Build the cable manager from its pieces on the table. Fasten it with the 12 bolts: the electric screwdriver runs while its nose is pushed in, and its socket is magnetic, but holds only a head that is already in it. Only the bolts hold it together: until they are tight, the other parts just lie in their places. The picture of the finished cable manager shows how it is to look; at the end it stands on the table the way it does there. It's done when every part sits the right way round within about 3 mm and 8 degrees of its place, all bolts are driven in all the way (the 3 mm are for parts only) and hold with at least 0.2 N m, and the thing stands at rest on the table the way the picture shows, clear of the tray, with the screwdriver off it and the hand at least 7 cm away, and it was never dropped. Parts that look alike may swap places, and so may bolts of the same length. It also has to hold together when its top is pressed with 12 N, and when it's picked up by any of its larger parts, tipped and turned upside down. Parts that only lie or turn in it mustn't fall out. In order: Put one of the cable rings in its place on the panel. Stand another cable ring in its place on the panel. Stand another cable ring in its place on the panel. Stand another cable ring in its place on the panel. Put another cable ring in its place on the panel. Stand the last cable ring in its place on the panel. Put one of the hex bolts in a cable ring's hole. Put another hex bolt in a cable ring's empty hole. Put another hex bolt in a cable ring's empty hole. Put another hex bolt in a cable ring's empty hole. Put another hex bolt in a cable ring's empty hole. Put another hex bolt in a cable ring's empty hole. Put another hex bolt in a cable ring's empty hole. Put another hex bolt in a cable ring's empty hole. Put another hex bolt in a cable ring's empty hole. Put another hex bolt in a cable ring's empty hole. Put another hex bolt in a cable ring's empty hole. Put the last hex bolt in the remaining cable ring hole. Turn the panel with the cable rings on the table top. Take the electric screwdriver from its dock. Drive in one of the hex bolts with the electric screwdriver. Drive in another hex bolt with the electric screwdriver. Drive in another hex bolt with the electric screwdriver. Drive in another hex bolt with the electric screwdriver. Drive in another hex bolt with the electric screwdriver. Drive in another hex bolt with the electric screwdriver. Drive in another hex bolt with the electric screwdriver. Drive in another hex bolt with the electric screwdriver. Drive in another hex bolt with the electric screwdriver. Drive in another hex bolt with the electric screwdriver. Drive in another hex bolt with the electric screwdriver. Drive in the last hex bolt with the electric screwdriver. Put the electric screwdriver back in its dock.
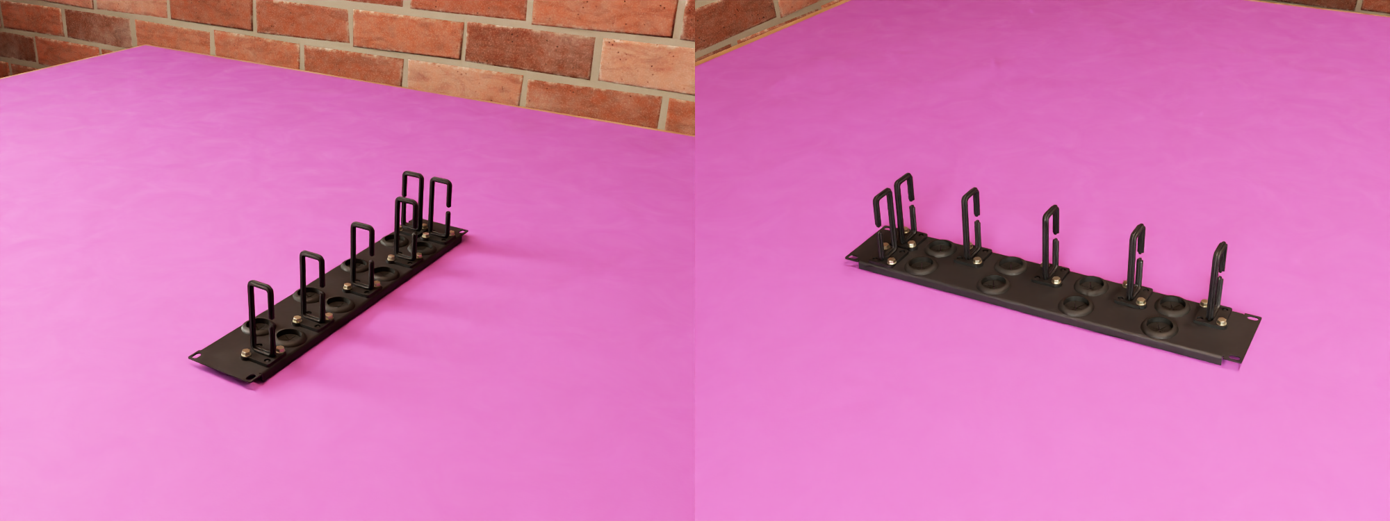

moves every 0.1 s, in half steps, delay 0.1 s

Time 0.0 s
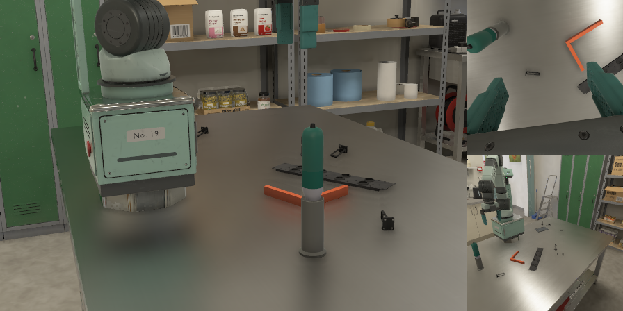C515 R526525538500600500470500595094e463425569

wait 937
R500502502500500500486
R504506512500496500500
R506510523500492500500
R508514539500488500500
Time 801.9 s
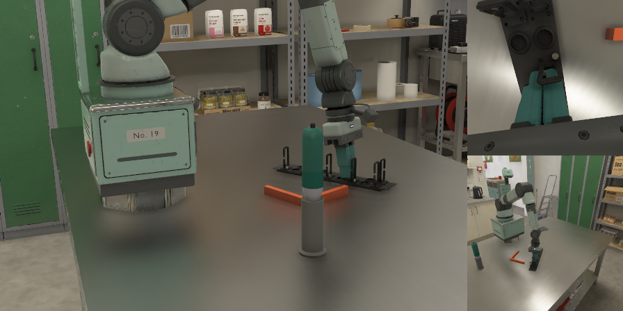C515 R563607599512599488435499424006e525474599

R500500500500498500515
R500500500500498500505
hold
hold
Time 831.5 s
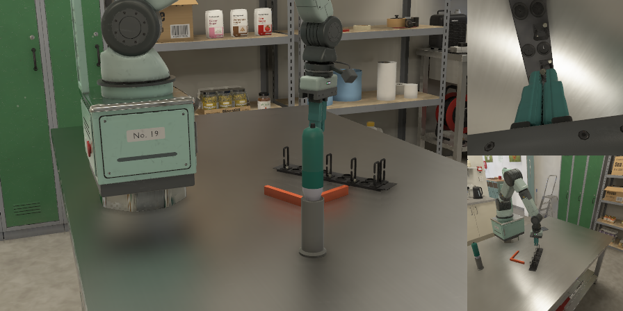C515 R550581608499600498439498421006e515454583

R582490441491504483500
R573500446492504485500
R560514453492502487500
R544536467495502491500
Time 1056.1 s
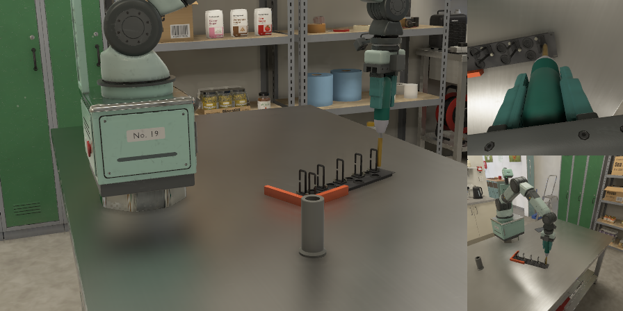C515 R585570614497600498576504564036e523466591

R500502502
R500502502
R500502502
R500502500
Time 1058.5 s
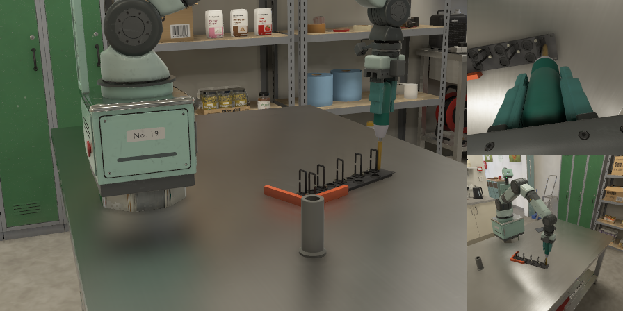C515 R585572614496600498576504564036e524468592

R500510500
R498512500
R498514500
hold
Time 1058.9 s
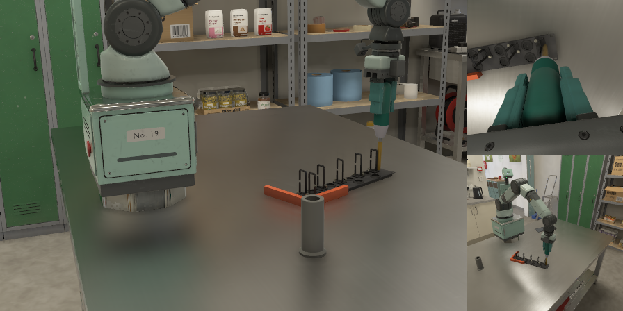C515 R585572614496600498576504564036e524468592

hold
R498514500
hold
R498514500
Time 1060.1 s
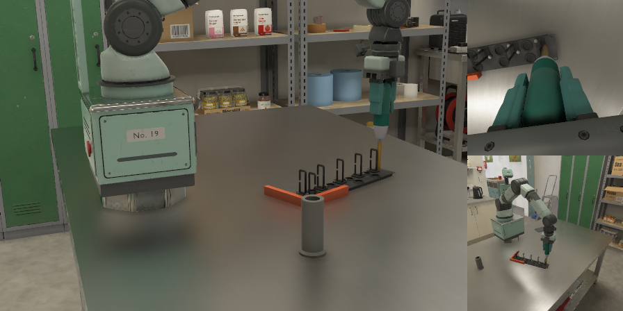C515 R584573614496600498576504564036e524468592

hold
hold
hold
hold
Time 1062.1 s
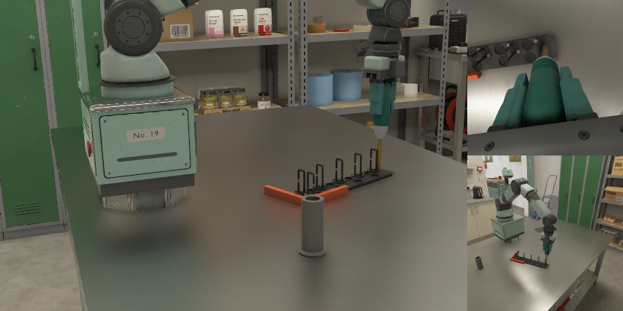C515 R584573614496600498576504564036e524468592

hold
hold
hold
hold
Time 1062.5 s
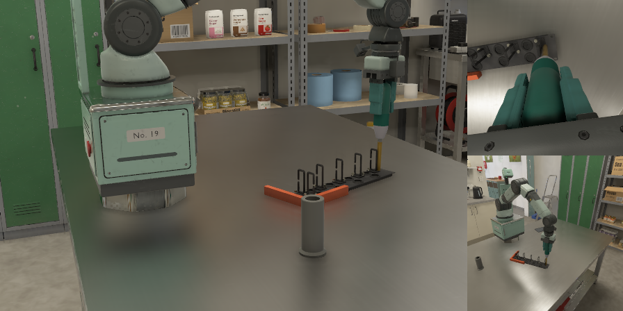C515 R584573614496600498576504564036e524468592

hold
hold
hold
hold
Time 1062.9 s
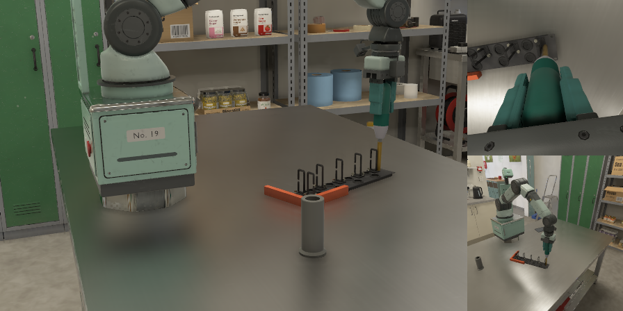C515 R584573614496600498576504564036e524468592

hold
hold
hold
hold
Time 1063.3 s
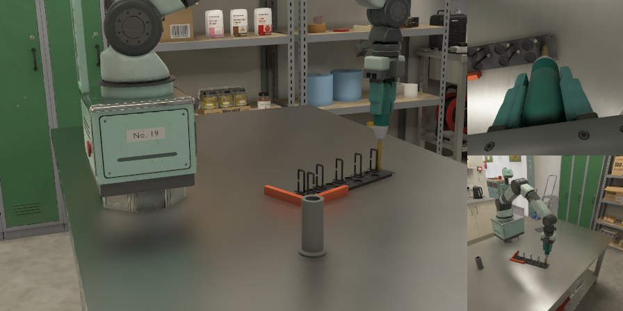C515 R584573614496600498576504564036e524468592

hold
hold
hold
hold
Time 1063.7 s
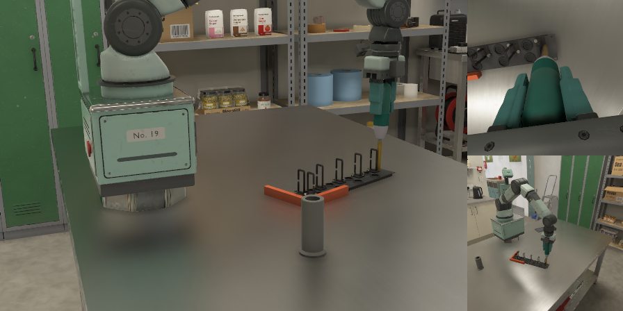C515 R584573614496600498576504564036e524468592

hold
hold
hold
hold
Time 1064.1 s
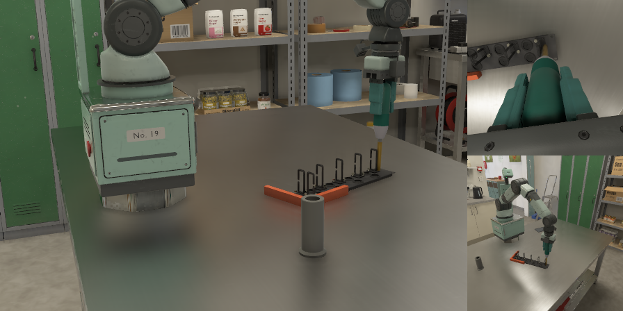C515 R584573614496600498576504564036e524468592

hold
hold
hold
hold
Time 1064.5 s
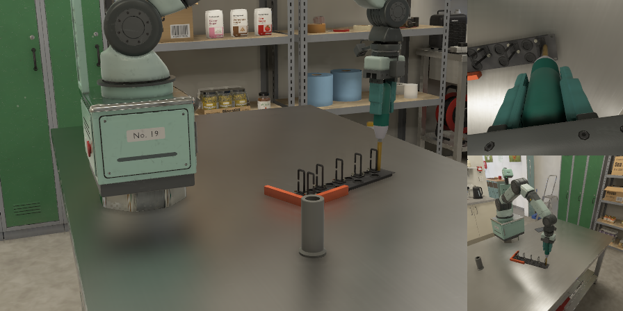C515 R584573614496600498576504564036e524468592

hold
hold
hold
hold
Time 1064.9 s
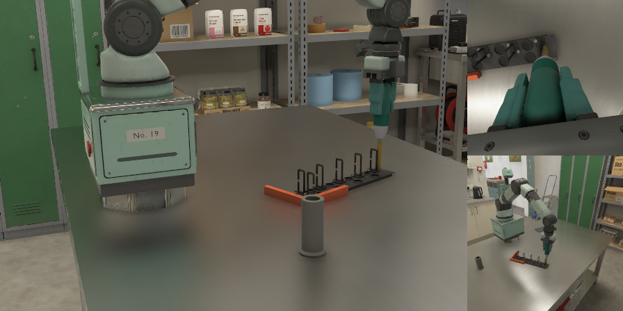C515 R584573614496600498576504564036e524468592

hold
hold
hold
hold
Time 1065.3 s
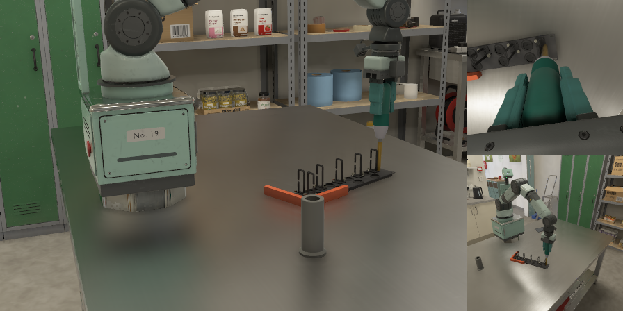C515 R584573614496600498576504564036e524468592

hold
hold
hold
hold
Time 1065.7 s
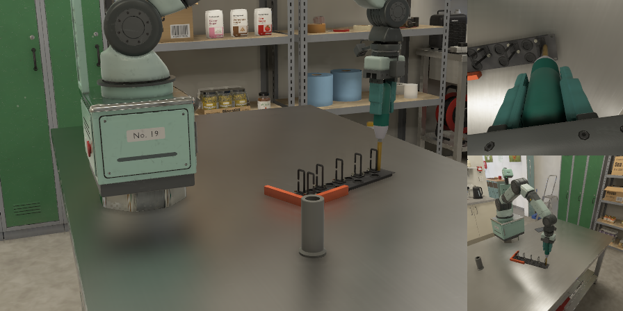C515 R584573614496600498576504564036e524468592

hold
hold
hold
hold
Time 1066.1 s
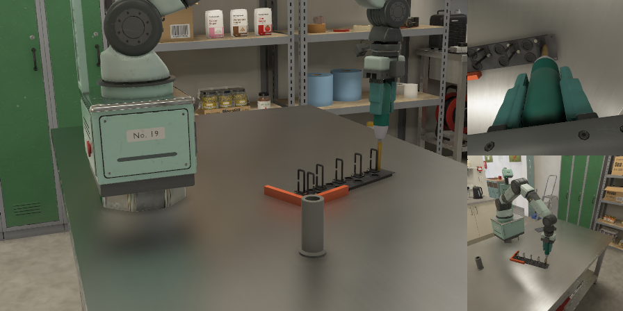C515 R584573614496600498576504564036e524468592

hold
R501510504498500498500
R502498512492500499500
R502496524484500498500
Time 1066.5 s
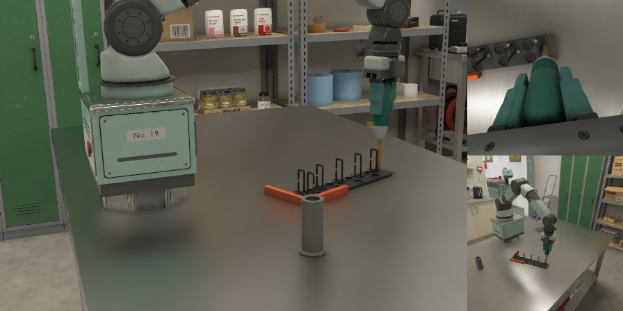C515 R584573615496600496576505564036e523468594

R499502535475500498500
R496508543467500497500
R497514545463498496500
R496518541465498497500
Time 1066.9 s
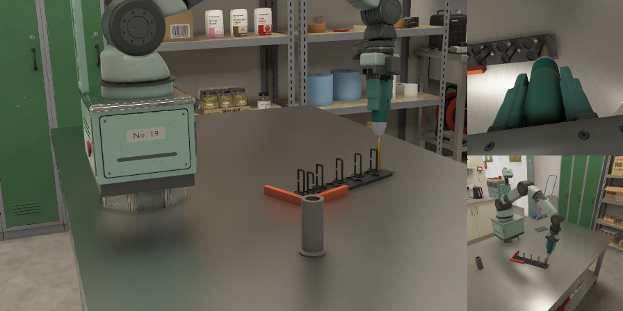C515 R584573621497597478577516562036e522473607

R496516541467500497500
R497506531475500498500
R499492518488500498500
R504466497506500501500
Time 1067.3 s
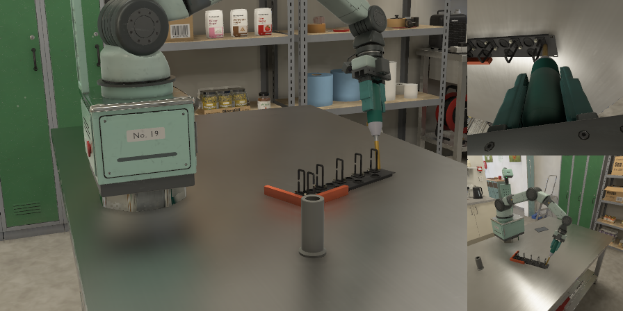C515 R583575630500589454576530557036e520484622

R505440481520500501500
R509422466531500501500
R508416462535500503500
R499426456537500503500e490420404
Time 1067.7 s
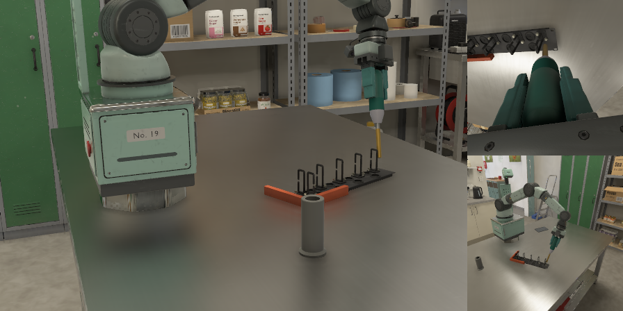C515 R585562625499595470576520561036e519469609

R484442448536500499500
R471466442536500495500
R460494447531500493500
R466524461521500495500
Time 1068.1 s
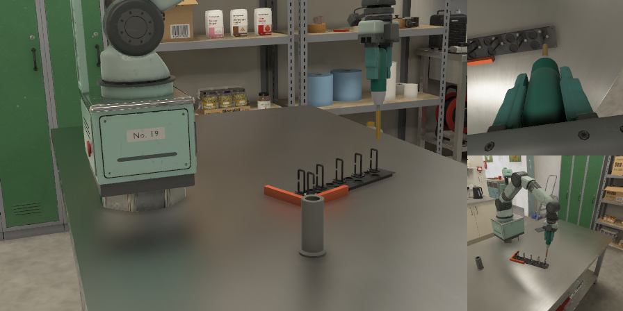C515 R582553616501600493576504565036e514456594

R481546481510500497500
R495558497
R503558504
R505544505
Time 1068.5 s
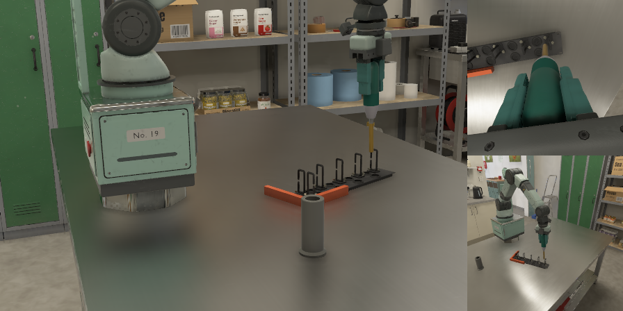C515 R577563611503600503576495564036e515455588

R502526502
R500510500
hold
R500498500
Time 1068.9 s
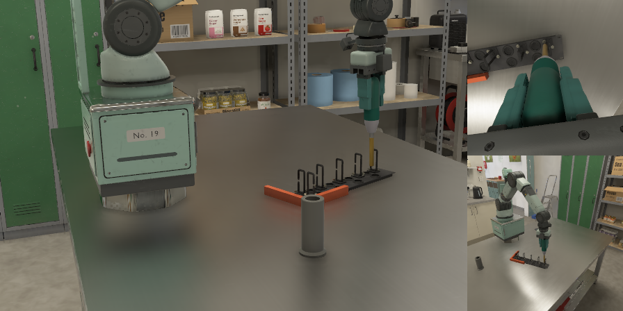C515 R578569611503600503576495564036e517457589

hold
hold
hold
hold
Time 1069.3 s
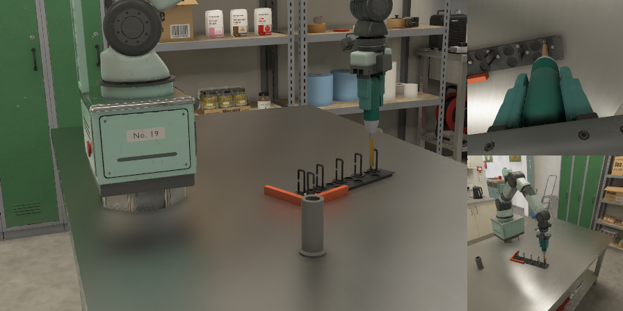C515 R578569611503600503576495564036e517457589

hold
hold
hold
hold
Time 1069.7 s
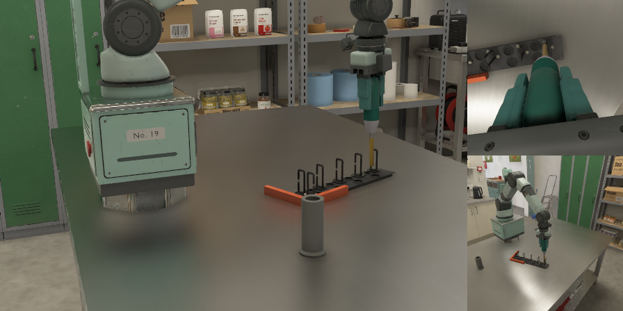C515 R578569611503600503576495564036e517457589

hold
hold
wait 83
R499498504
R497500507
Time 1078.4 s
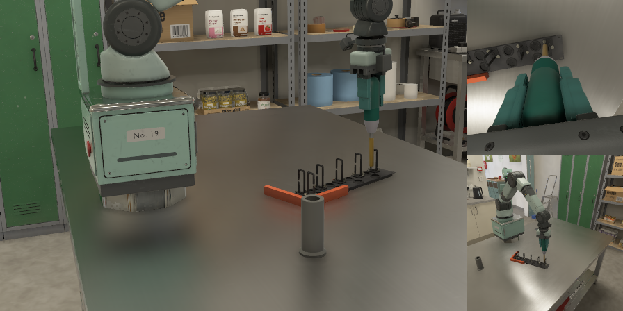C515 R578569611503600503576496564036e517457589

R495500507
R495500505
R496500503
R498502500
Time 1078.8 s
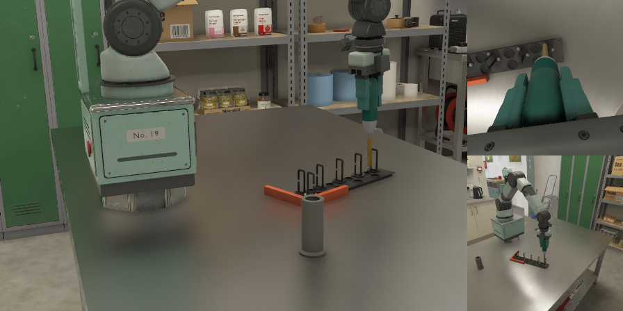C515 R577569613503600503576496564036e517457589

R500504500
R500504498
R498502498
R498502498
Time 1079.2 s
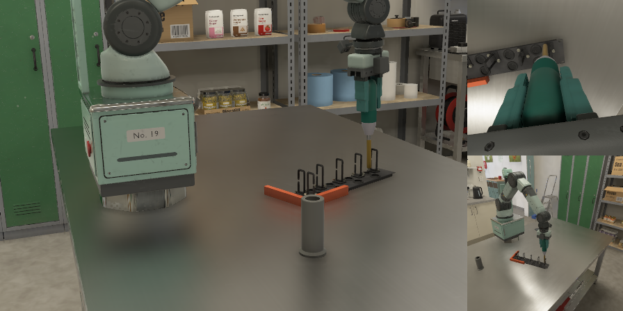C515 R576570613504600503576495564036e517458589

R498502500
R498504500
R500506500
R500508500
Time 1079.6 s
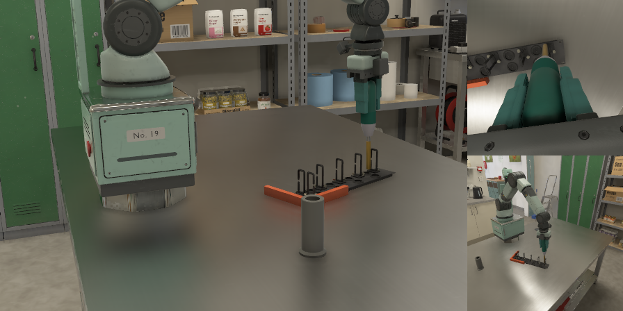C515 R576571613504600503576495564036e517458590

R500508500
R500508498
R500510498
R500510498
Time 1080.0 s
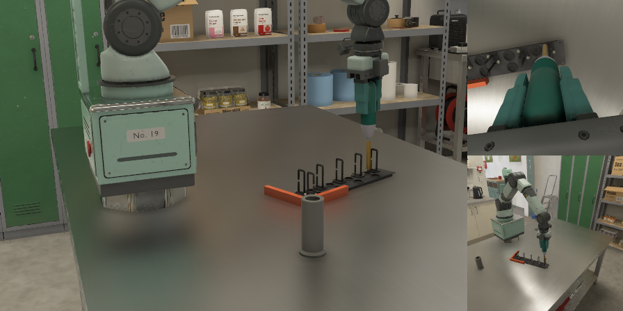C515 R576572613503600503576495564036e517458589

R498510500
R498510500
R498512500
hold
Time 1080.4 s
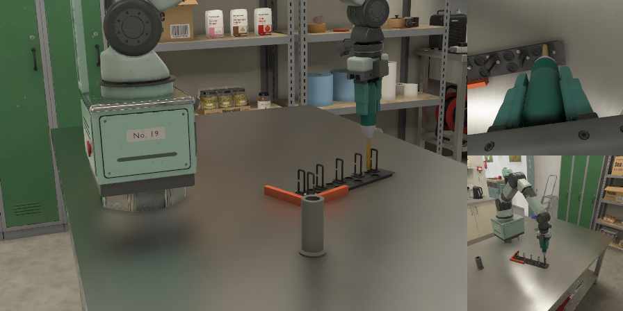C515 R576572613504600503576495564036e517459590

hold
hold
hold
hold
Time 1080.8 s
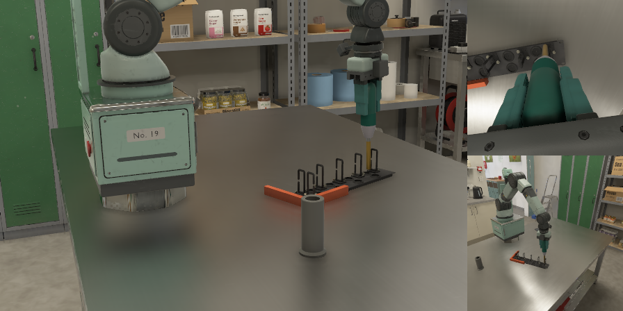C515 R576572613504600503576495564036e517459590

hold
hold
hold
hold
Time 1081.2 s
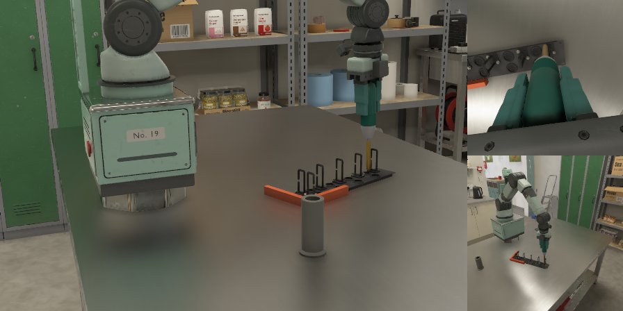C515 R576572613504600503576495564036e517459590

hold
R498512498
R500512498
R500514498
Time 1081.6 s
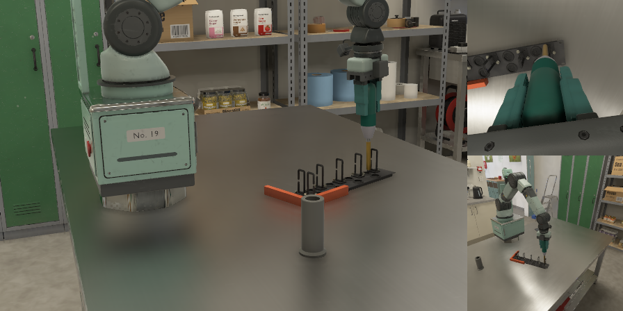C515 R576572613504600503576495564036e518459590

hold
R498516498
hold
hold
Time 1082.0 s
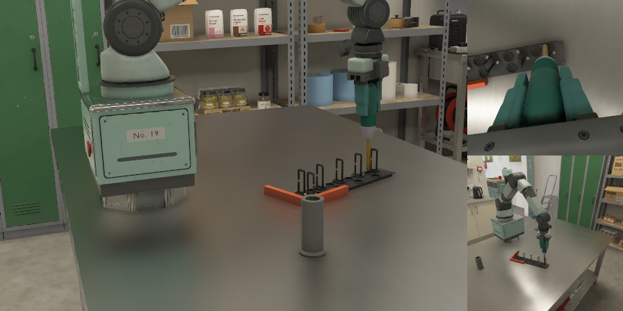C515 R576572613503600503576495564036e518459590

R500514498
hold
R498514498
R498514498
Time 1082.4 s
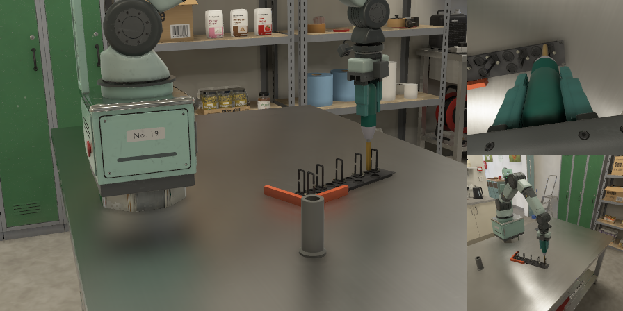C515 R576573613503600503576495564036e518459590

hold
R498514498
hold
hold
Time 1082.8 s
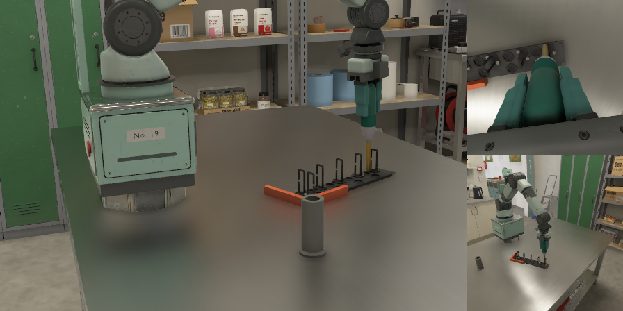C515 R576573613504600503576495564036e518459590

hold
hold
R500514500
R498514498
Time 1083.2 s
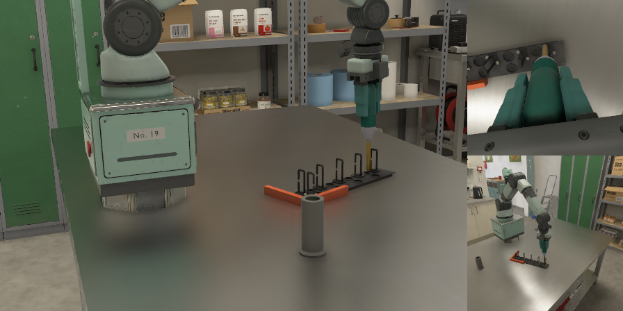C515 R576573613504600503576495564036e518459590

hold
R499514496500502500500
R500514498
hold
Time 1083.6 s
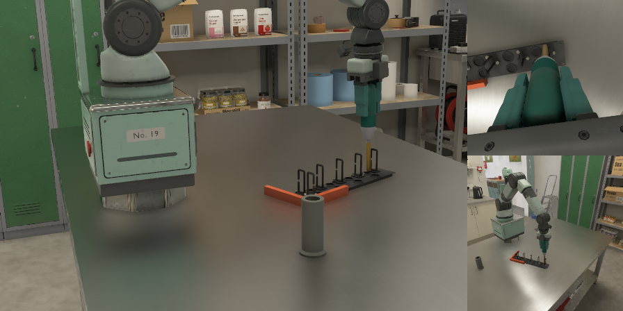C515 R576573613503600503576495565036e518459589

hold
hold
hold
hold
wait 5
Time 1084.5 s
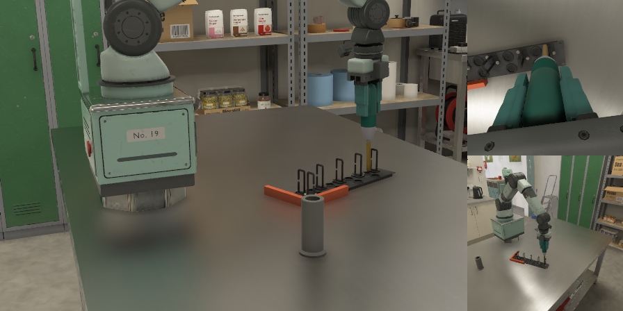C515 R576573613503600503576495565036e518459590

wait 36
R497512496
R497504492504500497500
R494496485510500497500
R488498475519502493500
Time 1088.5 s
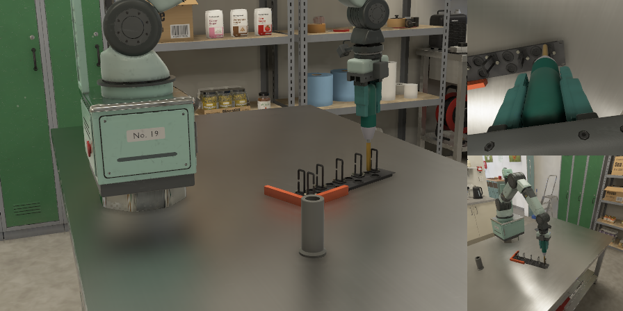C515 R576572612504600506576493565036e517458586

R482504464527502490500
R482510462531500489500
R482514462531500489500
R484516462531500489500
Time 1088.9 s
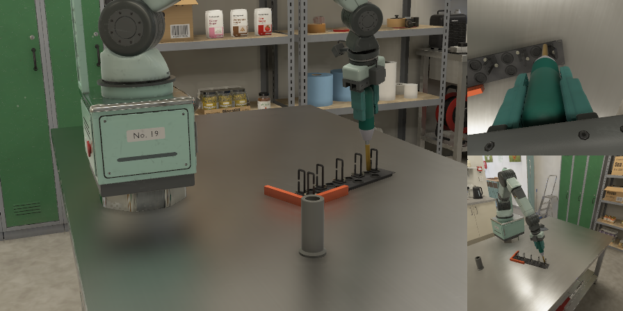C515 R573573604513595527575472560036e515456564

R486514464527498492500
R490504473516498496500
R494492487
R500480502490500503500
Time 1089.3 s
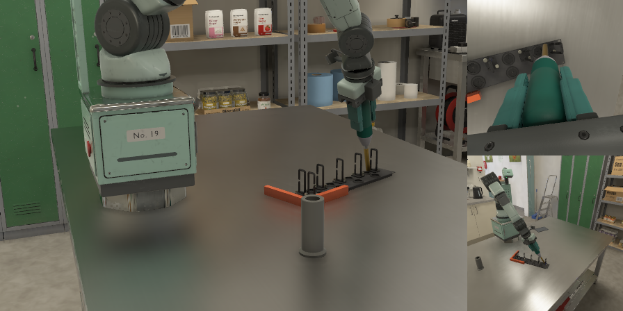C515 R570575598518589543572459555036e514461547

R504472512479500509500
R509468519470500513500
R511470519468502513500
R513478516466500515500
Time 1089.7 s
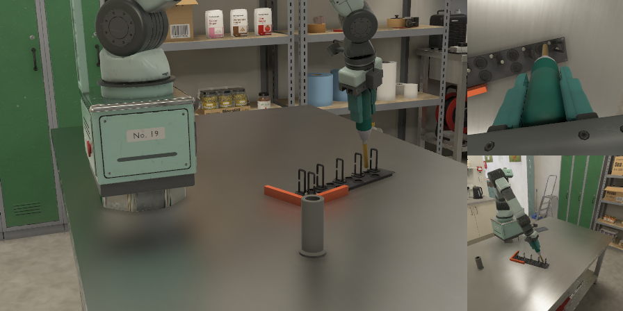C515 R571570601512595528575473561036e513453567

R514486514466500517500
R514494512468500515500e517518570
R513500508474500512500
R509504505481500509500
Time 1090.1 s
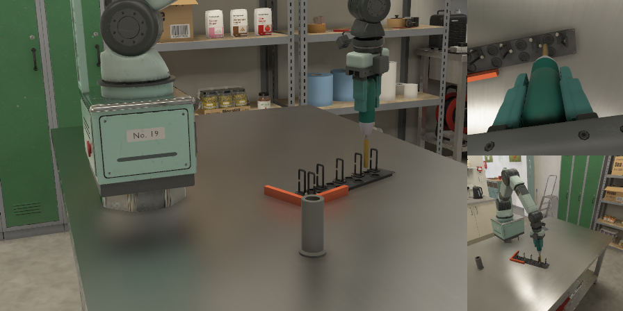C515 R573568603501600507576495564036e515454581

R504504501491500505500
R502502500
hold
hold
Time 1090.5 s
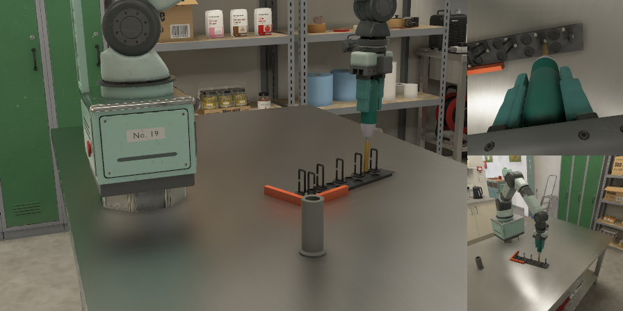C515 R575569604497600498576504564036e517458586

hold
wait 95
R496498503
R495500505
R495500507
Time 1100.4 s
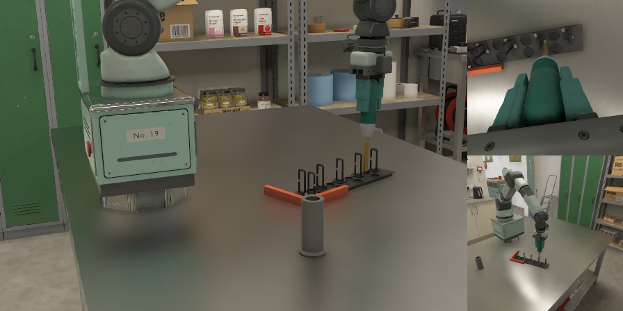C515 R574569604497600498576504564036e517457586

R495500507
R497500505
R498502502
R500502500
